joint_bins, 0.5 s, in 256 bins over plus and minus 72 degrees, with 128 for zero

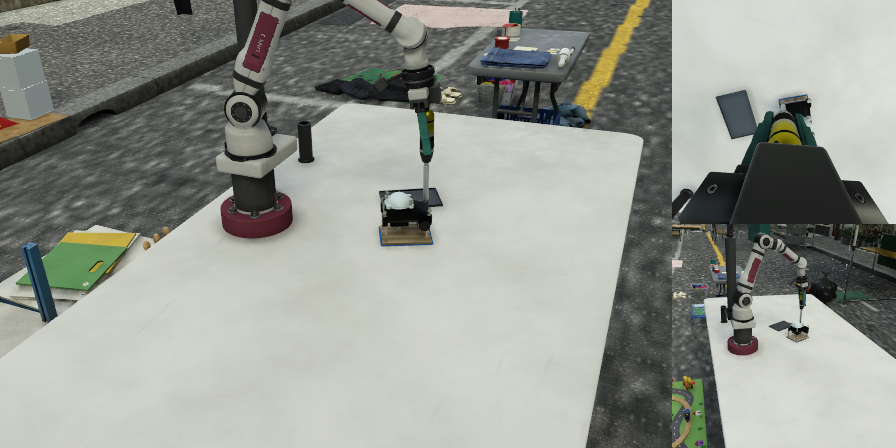R joints -17 16 106 -17 56 -7, 387 113 965, 16 3 -99, 17 -98 0, 31. Camera 815 -1242 1535, -39 79 -47, 91 42 -4

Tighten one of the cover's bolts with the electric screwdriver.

128 129 128 128 127 128 1
